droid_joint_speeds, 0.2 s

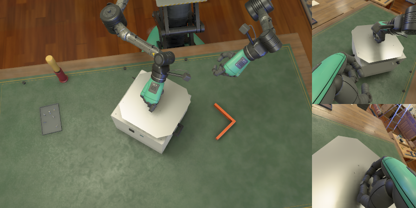R joints 100 35 -73 75 47 -91 68, 693 -242 224, 4 -2 -100, 82 -57 4, 0, tips 18 38 106, 19 56 108, 7 45 63, -10 43 56, -22 42 51. L joints 101 11 -41 47 88 -98 18, 604 12 348, -53 -39 -75, -77 59 23, 6, tips 18 -32 106, 18 -62 108, 6 -43 74, -10 -40 66, -21 -39 60. Torso joints 180. Base. Camera 1100 -295 1296, -36 5 -93, 14 99 0

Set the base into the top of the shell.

[-0.06, -0.03, -0.02, -0.15, -0.08, 0.01, 0.10, 0.99, 0.000, 0.000, 0.000, 0.000, 0.000, 0.000, 0.000, 0.000, 0.000, 0.000, 0.000, 0.000, 0.000, 0.000, 0.000, 0.00, 0.00, 0.00, 0.01, 0.00, 0.00, 0.01, 0.94, 0.000, 0.000, 0.000, 0.000, 0.000, 0.000, 0.000, 0.000, 0.000, 0.000, 0.000, 0.000, 0.000, 0.000, 0.000, 0.000, 0.000, 0.000, 0.00]
